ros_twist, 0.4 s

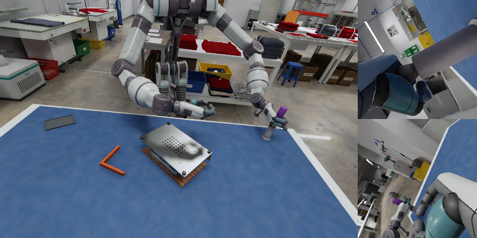R 689 -131 1009, -29 96 -3, 93 27 -23, 0, tips 24 43 133, 27 73 135, 9 54 92. L 887 325 906, 85 52 -5, -52 85 -10, 0, tips 48 -74 129, 29 -47 85, 7 -47 83. Base. Camera 1280 -639 1461, -70 40 -60, 43 90 10

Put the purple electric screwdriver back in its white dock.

right_twist: {linear: {x: 0.000, y: 0.000, z: 0.000}, angular: {x: 0.00, y: 0.00, z: 0.00}}
right_gripper: {position: 0.000}
right_thumb: {thumb_x: 0.000, thumb_y: 0.000, thumb_z: 0.000}
right_index: {index_x: 0.000, index_y: 0.000, index_z: 0.000}
right_middle: {middle_x: 0.000, middle_y: 0.000, middle_z: 0.000}
left_twist: {linear: {x: 0.000, y: 0.000, z: 0.000}, angular: {x: 0.00, y: 0.00, z: 0.00}}
left_gripper: {position: 0.016}
left_thumb: {thumb_x: -0.022, thumb_y: 0.146, thumb_z: 0.069}
left_index: {index_x: 0.001, index_y: -0.074, index_z: 0.196}
left_middle: {middle_x: -0.003, middle_y: -0.050, middle_z: 0.165}
cmd_vel: {linear: {x: 0.000, y: 0.000}, angular: {z: 0.000}}
